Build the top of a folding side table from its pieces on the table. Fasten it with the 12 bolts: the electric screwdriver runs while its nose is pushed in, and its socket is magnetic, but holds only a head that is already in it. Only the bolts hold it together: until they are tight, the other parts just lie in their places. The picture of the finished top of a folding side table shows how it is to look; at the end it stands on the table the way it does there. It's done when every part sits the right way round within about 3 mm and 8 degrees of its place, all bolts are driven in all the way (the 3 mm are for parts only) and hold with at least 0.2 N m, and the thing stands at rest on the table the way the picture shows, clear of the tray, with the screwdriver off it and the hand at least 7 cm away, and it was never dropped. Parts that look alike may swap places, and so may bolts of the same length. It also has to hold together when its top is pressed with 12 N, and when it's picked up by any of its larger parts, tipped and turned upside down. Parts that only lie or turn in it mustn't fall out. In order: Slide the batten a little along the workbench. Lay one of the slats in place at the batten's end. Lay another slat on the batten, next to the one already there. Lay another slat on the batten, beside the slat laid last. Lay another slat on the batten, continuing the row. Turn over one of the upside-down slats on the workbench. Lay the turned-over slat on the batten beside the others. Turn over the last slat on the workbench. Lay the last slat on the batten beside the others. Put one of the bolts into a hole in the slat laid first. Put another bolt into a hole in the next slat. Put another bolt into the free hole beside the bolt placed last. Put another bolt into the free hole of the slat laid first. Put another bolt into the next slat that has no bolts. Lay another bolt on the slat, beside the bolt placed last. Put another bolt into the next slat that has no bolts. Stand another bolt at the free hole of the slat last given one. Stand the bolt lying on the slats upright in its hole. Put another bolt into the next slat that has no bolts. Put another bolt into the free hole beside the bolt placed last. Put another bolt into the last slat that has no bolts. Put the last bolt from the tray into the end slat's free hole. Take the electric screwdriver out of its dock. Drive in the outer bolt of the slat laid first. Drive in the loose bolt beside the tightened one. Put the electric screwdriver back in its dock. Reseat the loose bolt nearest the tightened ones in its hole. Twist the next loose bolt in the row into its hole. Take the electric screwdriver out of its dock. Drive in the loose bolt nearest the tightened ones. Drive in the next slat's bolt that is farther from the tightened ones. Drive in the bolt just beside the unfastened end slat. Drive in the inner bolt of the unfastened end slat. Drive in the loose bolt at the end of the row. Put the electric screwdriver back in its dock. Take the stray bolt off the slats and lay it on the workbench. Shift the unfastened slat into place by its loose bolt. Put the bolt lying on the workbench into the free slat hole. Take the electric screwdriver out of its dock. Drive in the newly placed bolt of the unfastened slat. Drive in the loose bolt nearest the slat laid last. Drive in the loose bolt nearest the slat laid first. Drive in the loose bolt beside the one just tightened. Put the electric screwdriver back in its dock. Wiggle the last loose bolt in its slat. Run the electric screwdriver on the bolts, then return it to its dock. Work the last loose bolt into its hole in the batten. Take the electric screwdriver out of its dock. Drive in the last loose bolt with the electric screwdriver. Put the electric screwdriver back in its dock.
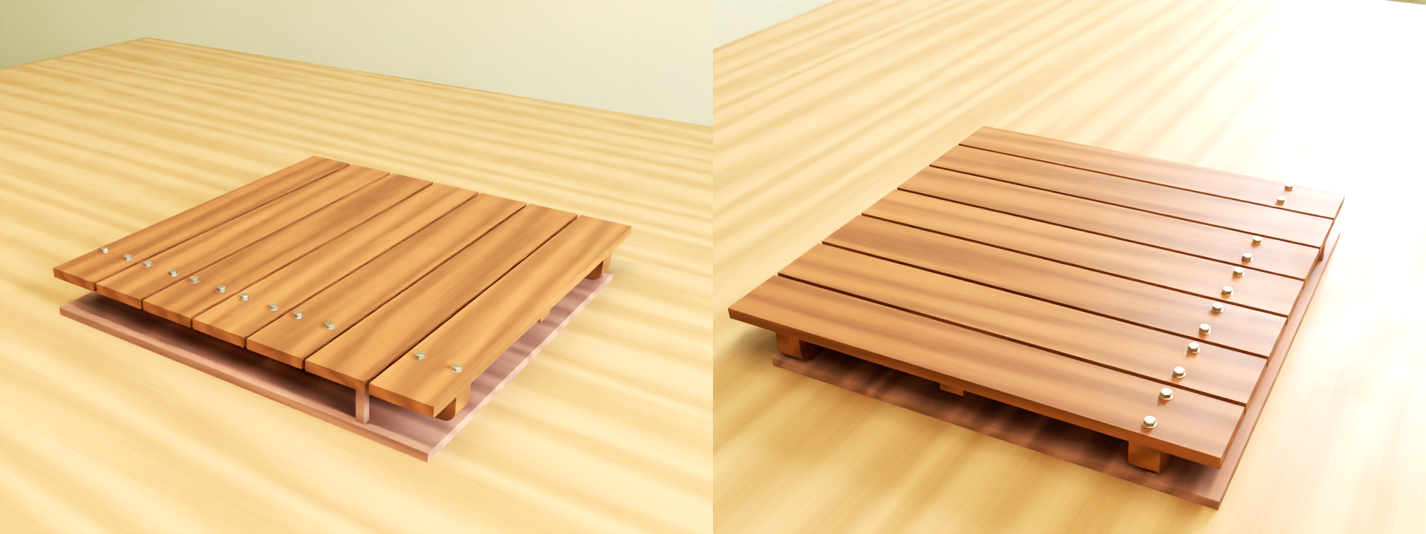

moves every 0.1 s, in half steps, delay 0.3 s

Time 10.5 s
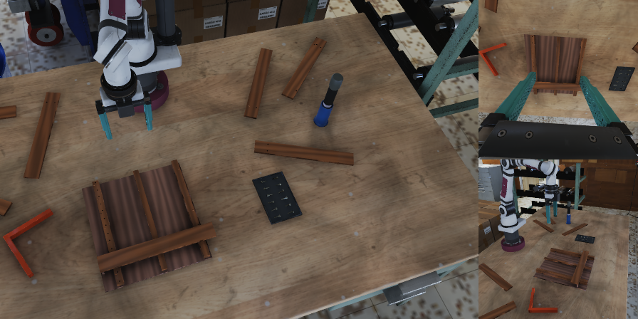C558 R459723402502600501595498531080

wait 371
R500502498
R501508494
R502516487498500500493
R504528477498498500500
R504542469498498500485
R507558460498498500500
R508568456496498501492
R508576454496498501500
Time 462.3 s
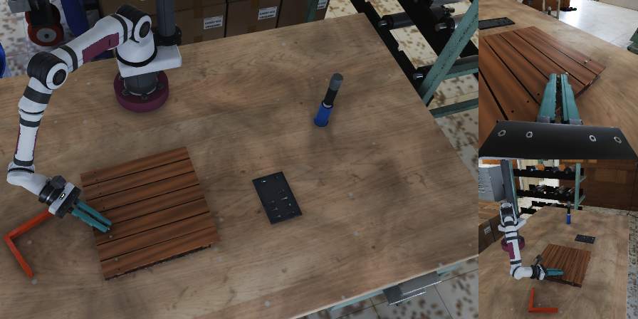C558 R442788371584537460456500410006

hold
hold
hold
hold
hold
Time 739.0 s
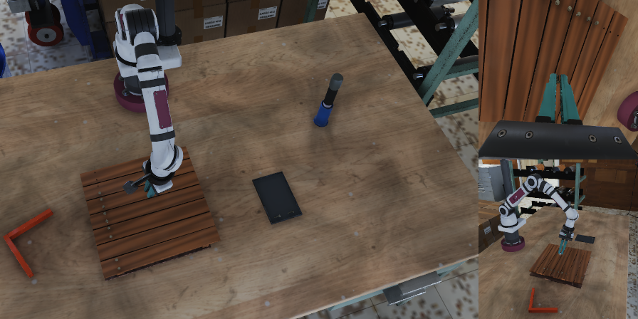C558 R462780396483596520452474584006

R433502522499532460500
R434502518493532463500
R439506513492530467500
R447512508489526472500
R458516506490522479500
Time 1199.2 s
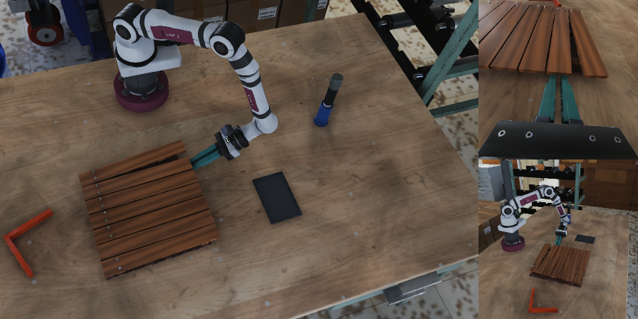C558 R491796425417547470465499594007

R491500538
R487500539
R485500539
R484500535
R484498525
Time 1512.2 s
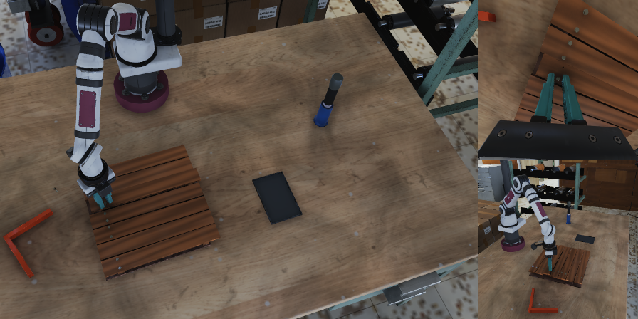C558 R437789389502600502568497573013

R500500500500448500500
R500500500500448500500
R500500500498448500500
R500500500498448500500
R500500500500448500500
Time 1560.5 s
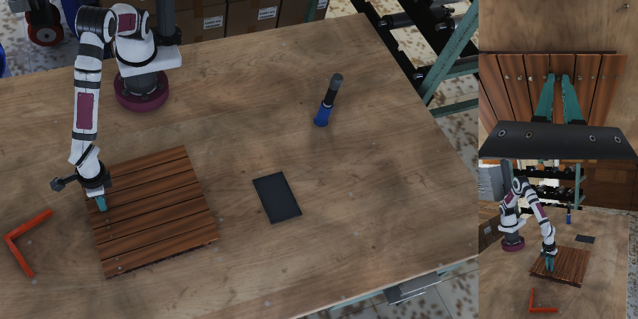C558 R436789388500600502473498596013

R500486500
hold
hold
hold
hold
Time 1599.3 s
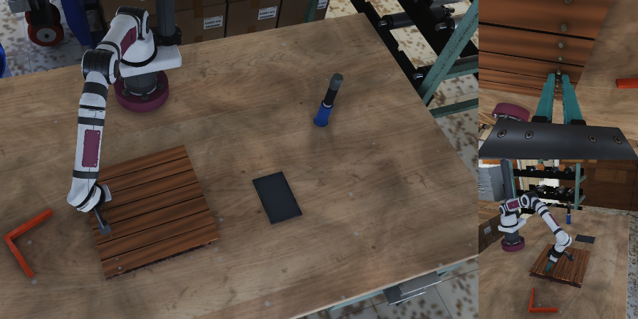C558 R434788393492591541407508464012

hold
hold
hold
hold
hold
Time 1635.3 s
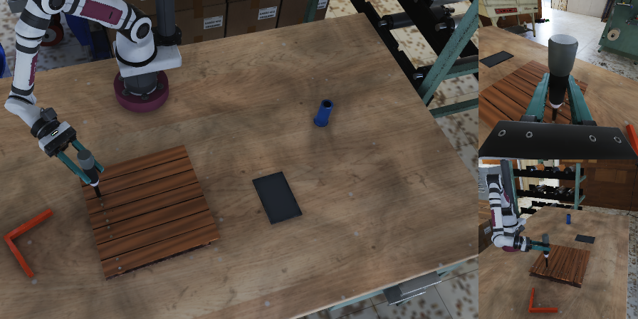C558 R438752389573530438435500424030

R500518502
R500514500
R500512500
R500510502
R500510502
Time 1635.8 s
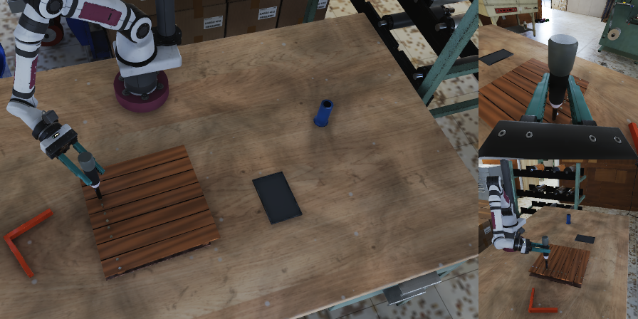C558 R438756389573530438435500424030

R500508500
R500508500
R500510500
R500510500
hold
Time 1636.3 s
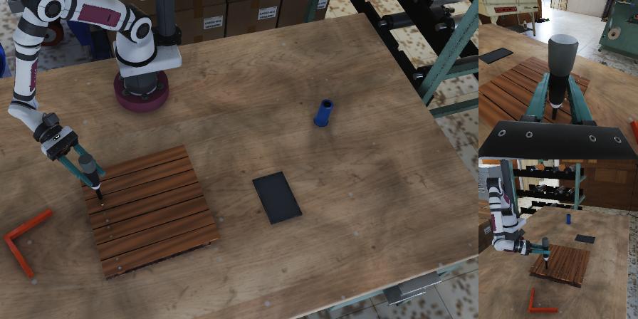C558 R437757389573530438435500424030

hold
R502506500500500502500
hold
R500506500
hold
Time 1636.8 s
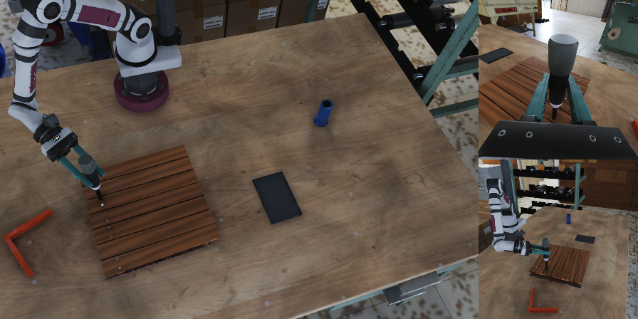C558 R437758389573530438435501424030

hold
R500506500
hold
hold
R500506500
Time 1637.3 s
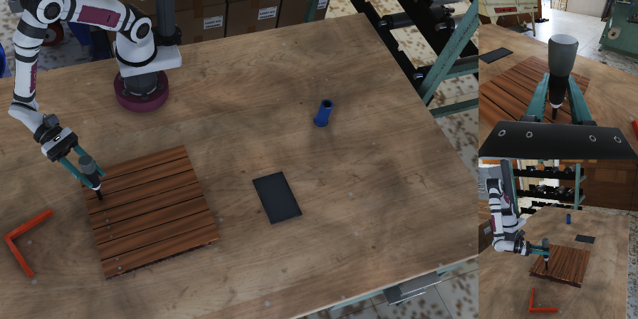C558 R437758389573530438435501424030

hold
R500506502
hold
R502506500
hold
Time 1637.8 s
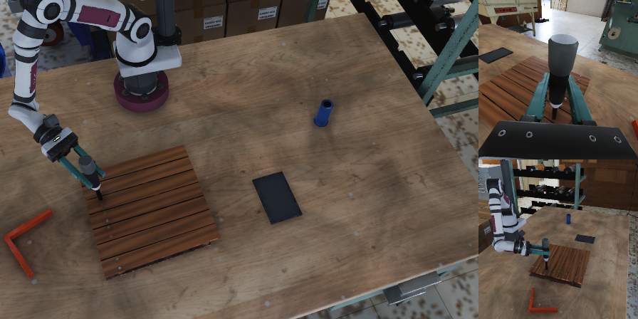C558 R437758389573530438435501424030

hold
hold
R500506500
hold
R502506502
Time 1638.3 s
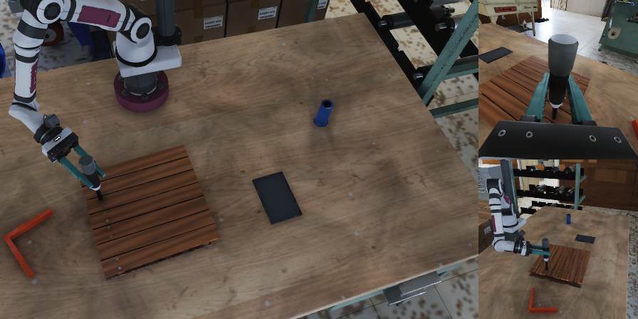C558 R437759389573530438435501424030

hold
hold
R500506500
hold
hold
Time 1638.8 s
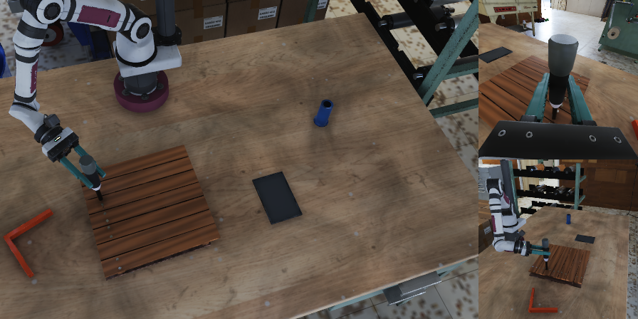C558 R437759389572530438435500424030

hold
hold
hold
R502506500
hold
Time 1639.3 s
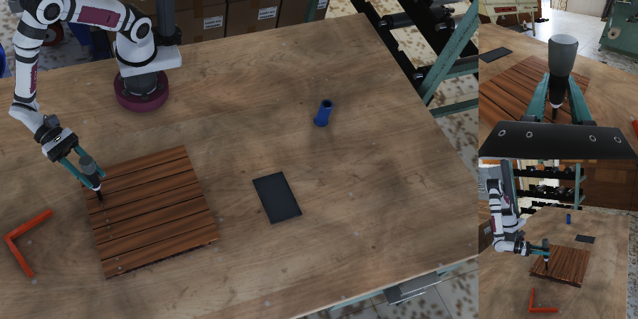C558 R437759389573530438435501424030

R500506502
hold
hold
R502506500
hold
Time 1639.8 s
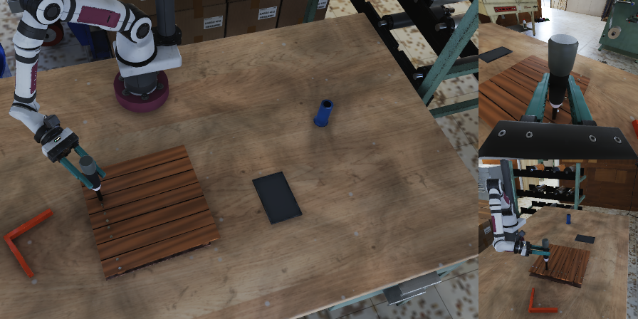C558 R437759389573530438435501424030

hold
hold
hold
hold
R502506502
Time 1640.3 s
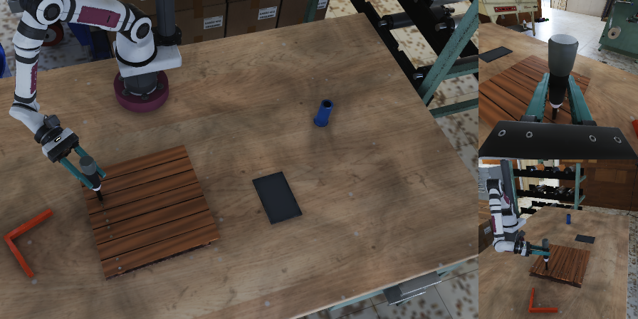C558 R437759389573530438435501424030

hold
R500506500
hold
hold
hold
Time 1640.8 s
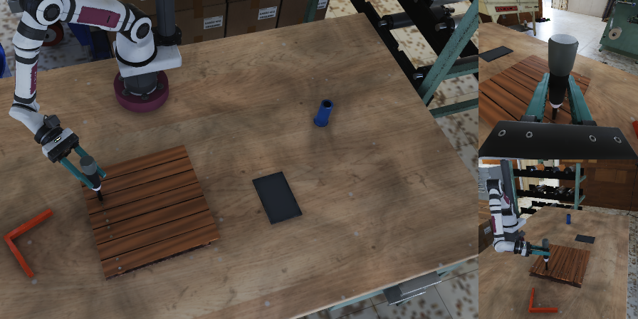C558 R438759389573530438435500424030

hold
hold
hold
hold
hold
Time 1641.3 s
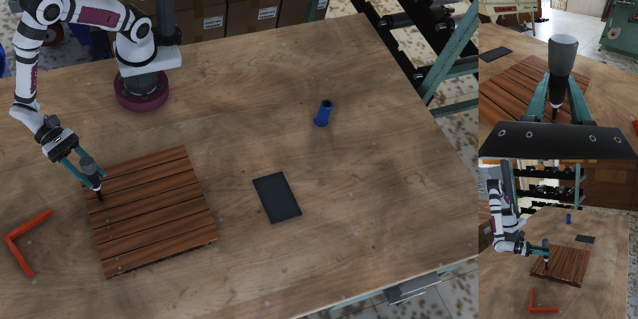C558 R437759389573530438435500424030

hold
hold
hold
hold
hold
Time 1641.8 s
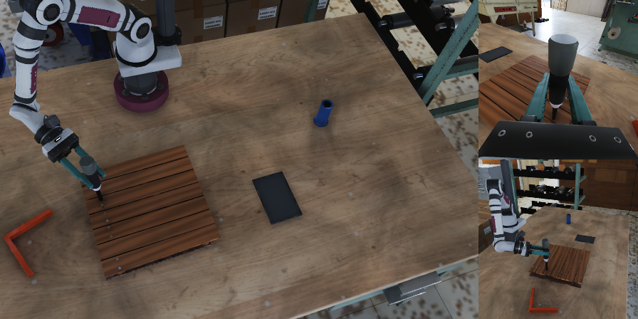C558 R437759389573530438435500424030

hold
hold
hold
hold
hold
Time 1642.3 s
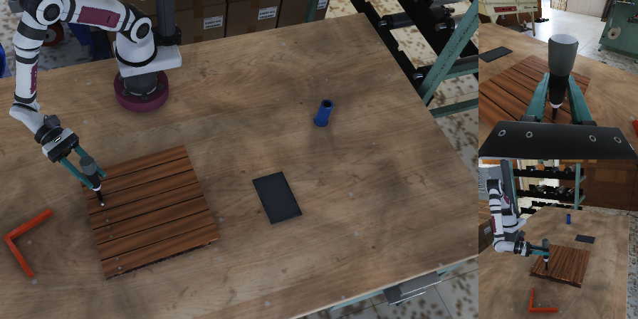C558 R437759389573530438435500424030

hold
hold
hold
hold
hold
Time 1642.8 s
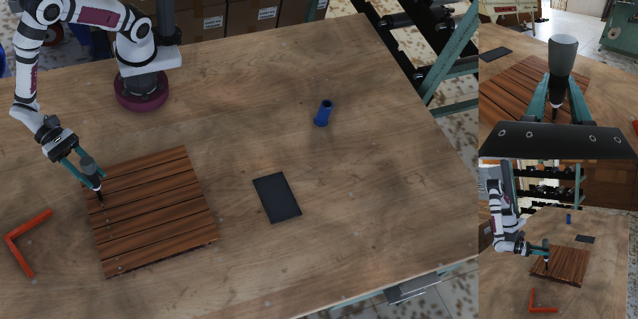C558 R437759389573530438435500424030

hold
hold
hold
hold
hold
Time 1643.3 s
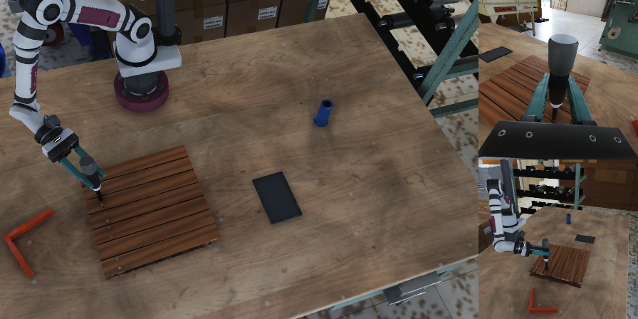C558 R437759389573530438435500424030

hold
hold
hold
hold
hold
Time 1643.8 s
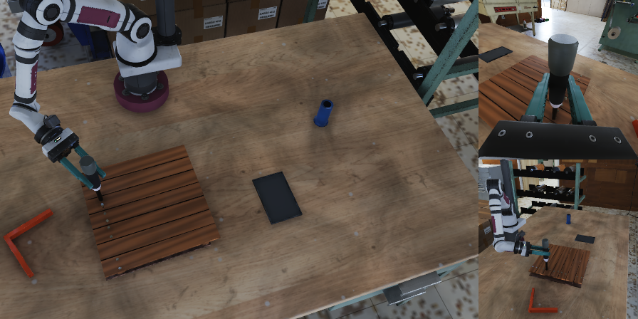C558 R437759389573530438435500424030

hold
hold
hold
hold
hold
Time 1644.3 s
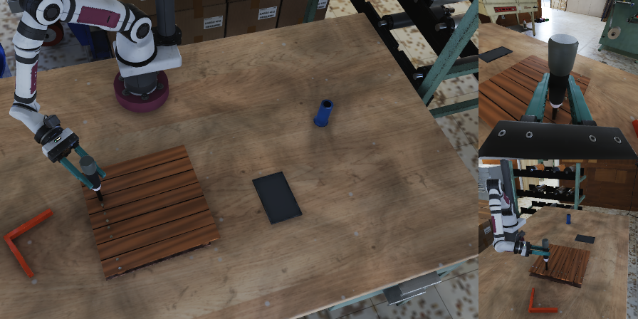C558 R437759389573530438435500424030

hold
hold
hold
hold
hold
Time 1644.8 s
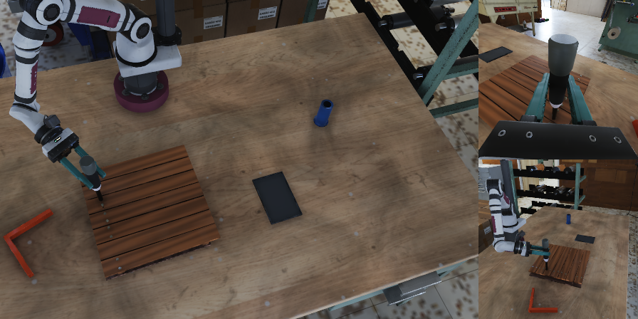C558 R437759389573530438435500424030

hold
hold
hold
hold
hold
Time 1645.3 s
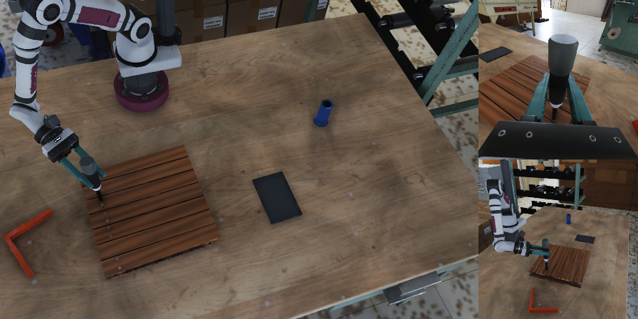C558 R437759389573530438435500424030

hold
hold
hold
hold
hold
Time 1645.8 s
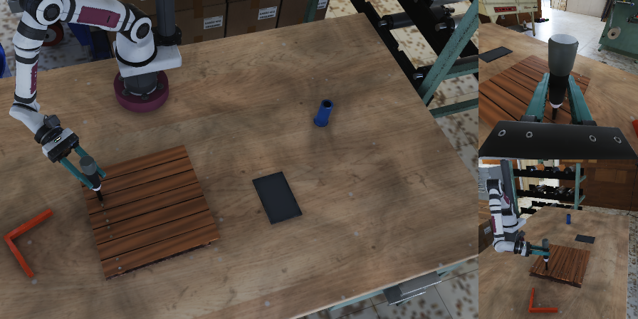C558 R437759389573530438435500424030

hold
hold
hold
R502504500
R502500500
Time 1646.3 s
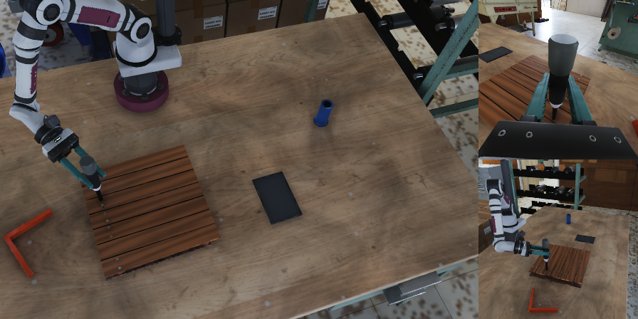C558 R437759389573530438435500424030

R500498500
R500498502
R500498502500498500500
R502500502500492500500
R502500502502490500500
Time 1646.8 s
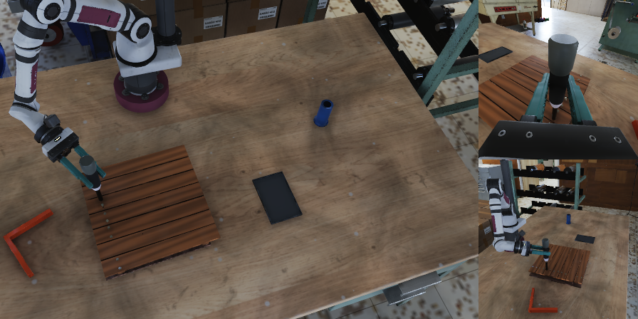C558 R437759389573530438435501424030

hold
R500496500500500500500
R500494502
hold
hold
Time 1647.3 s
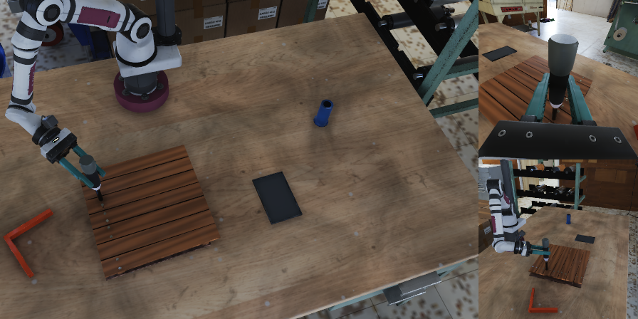C558 R438758390575530442439500421030

hold
hold
hold
hold
hold
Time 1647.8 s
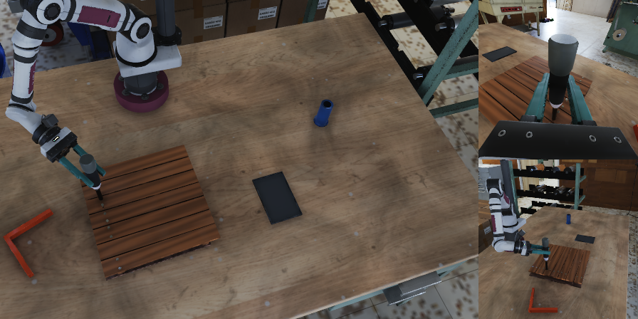C558 R438758390575530441439500421030

hold
hold
hold
hold
hold
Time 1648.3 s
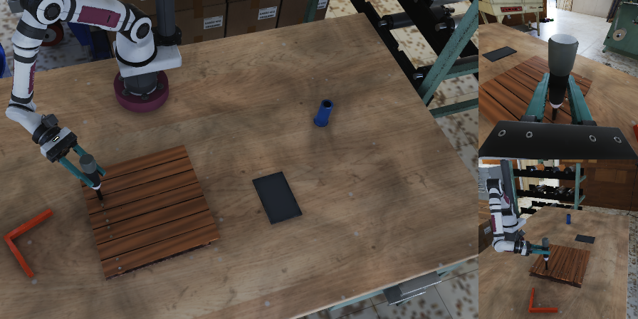C558 R438758390575530441439500421030

hold
hold
hold
hold
hold
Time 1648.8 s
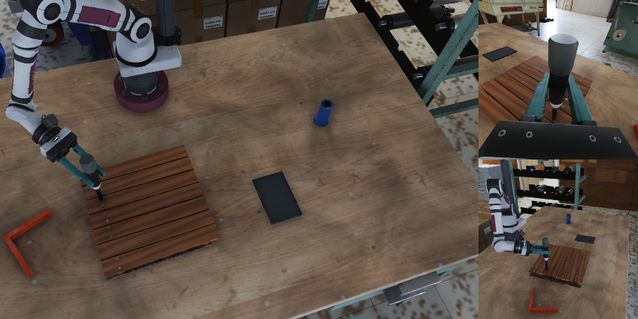C558 R438758390575530441439500421030

hold
hold
hold
hold
hold
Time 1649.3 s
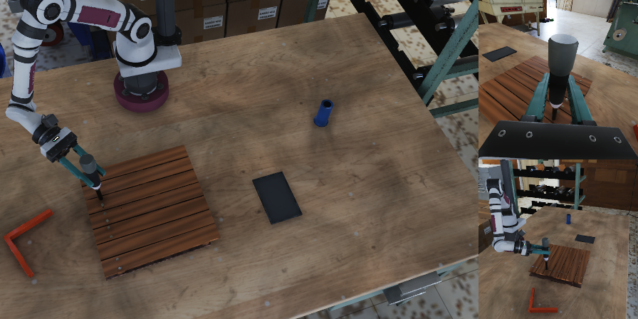C558 R438758390575530441439500421030

hold
hold
hold
hold
hold
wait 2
